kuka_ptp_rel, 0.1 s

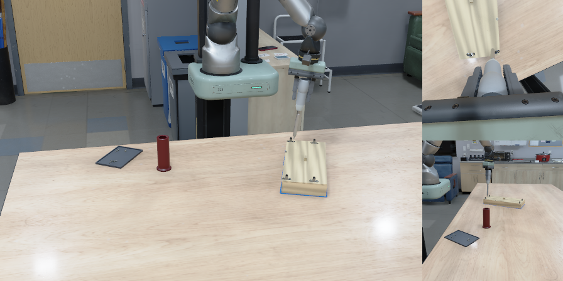R joints 3 30 36 115 -29 49 72, 442 182 206, -3 -10 -99, -35 -93 11, 35. Torso joints 564. Base. Camera 2040 -420 771, -90 17 -39, 19 98 0

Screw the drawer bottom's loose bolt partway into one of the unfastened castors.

PTP_REL {A1 -0.27, A2 0.04, A3 -0.11, A4 0.30, A5 -0.11, A6 -0.32, A7 0.36}
GRIP(25.0)
